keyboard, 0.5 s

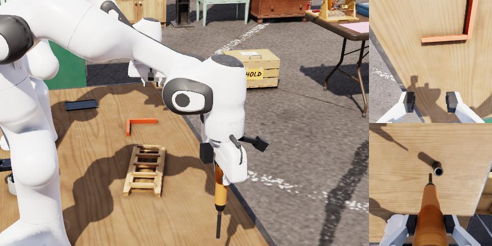R 103 604 988, 2 100 1, 29 1 -96, 34. L -125 771 2000, 0 100 0, -100 0 -3, 40. Camera 940, 1 43 90, 100 -2 0

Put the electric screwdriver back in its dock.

R> d5 f62 s29 x34
